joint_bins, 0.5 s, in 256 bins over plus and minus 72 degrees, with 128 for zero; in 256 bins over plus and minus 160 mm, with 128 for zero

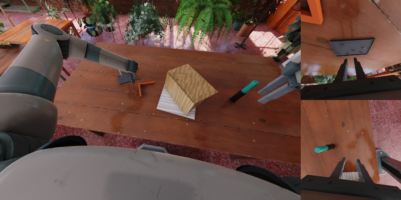R joints 111 79 -101 120 -82 97 -27, 453 -459 258, 0 0 -100, -93 36 0, 44. L joints 91 31 -125 99 40 -76 -54, 729 304 49, 56 43 -71, -61 80 0, 24. Torso joints 686. Base. Camera 124 8 636, 52 8 -85, 15 -99 0

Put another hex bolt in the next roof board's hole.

124 128 131 128 127 127 128 87 120 144 130 135 93 152 108 49 133 128 128 128
